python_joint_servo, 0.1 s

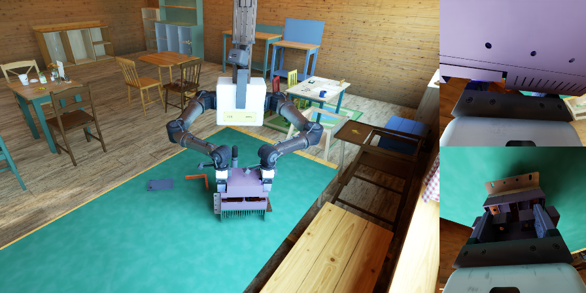R joints 84 22 -85 76 83 -91 -41, 616 -102 192, 0 -1 -100, -100 -7 0, 71. L joints 84 25 -86 81 85 -91 -30, 600 115 191, 0 1 -100, -100 -7 0, 71. Torso joints 299. Base. Camera 1611 -75 1024, -85 -3 -53, -4 100 0
right.servo_j([1.464, 0.381, -1.482, 1.324, 1.456, -1.596, -0.708])
right.gripper.move(0.071)
left.servo_j([1.472, 0.437, -1.505, 1.410, 1.476, -1.589, -0.526])
left.gripper.move(0.071)
torso.move(0.299)
base.move(0.000, 0.000, 0.000)

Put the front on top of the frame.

right.servo_j([1.435, 0.377, -1.488, 1.308, 1.438, -1.571, -0.716])
right.gripper.move(0.061)
left.servo_j([1.441, 0.437, -1.513, 1.406, 1.449, -1.558, -0.532])
left.gripper.move(0.061)
